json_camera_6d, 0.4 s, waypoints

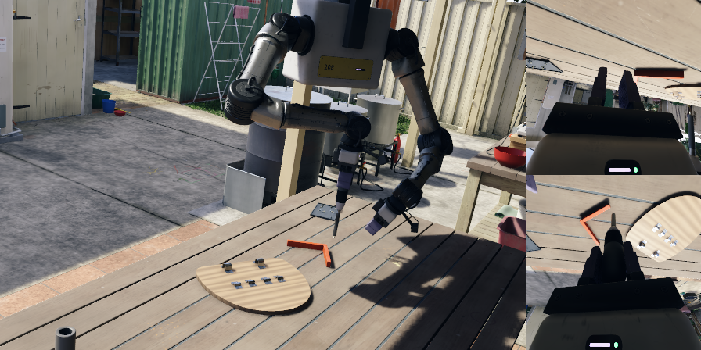R 242 22 1741, -13 94 30, -26 26 -93, 31. L 364 176 1964, -57 69 46, -39 27 -88, 22. Base. Camera 801, 13 -94 -30
{"right": {"position": [0.242, 0.022, 1.741], "rotation": [0.957, 0.203, -0.209, -0.258, 0.258, -0.931], "gripper": 0.031}, "left": {"position": [0.364, 0.176, 1.964], "rotation": [0.728, 0.676, -0.115, -0.388, 0.268, -0.882], "gripper": 0.022}, "base": [0.000, 0.000, 0.000]}

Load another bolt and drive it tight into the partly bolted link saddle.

{"right": {"position": [0.129, 0.065, 1.657], "rotation": [0.976, 0.179, -0.126, -0.172, 0.275, -0.946], "gripper": 0.000}, "left": {"position": [0.332, 0.148, 2.103], "rotation": [0.920, 0.302, -0.251, -0.340, 0.292, -0.894], "gripper": 0.022}, "base": [0.000, 0.000, 0.000]}
